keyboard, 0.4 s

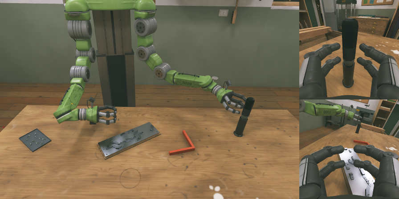R -159 585 754, 98 12 18, 20 -24 -95, 18, tips 18 -17 131, 18 17 131, -18 17 131, -18 -17 131. L 483 552 779, 53 10 -84, -84 0 -54, 41, tips 18 30 146, 18 -27 146, -18 -28 146, -18 27 146. Base. Camera 717, 1 55 84, 100 -1 0

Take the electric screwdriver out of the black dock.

R> x1 L> d9 s14 z5
